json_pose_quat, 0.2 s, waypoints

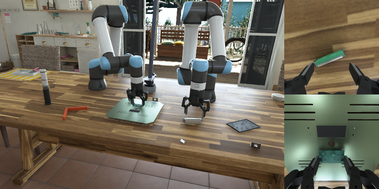R 354 7 807, -13 0 -99, -5 -100 0, 61. L 449 359 823, 0 0 -100, 16 99 0, 85. Camera 1522 347 1338, -90 -24 -37, -26 96 1
{"right": {"position": [0.354, 0.007, 0.807], "rotation": [0.000, 0.997, -0.025, -0.067], "gripper": 0.061}, "left": {"position": [0.449, 0.359, 0.823], "rotation": [0.002, 0.079, 0.997, -0.001], "gripper": 0.085}}

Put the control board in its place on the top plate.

{"right": {"position": [0.354, 0.007, 0.803], "gripper": 0.051}}
